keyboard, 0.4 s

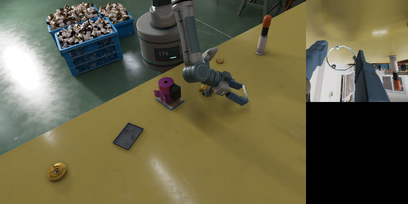R 277 728 765, 77 60 22, -9 -23 97, 66. Base. Camera 781, -9 71 70, 99 13 0

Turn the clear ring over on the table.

> a4 f16 s6 k10 q7 l6 x4
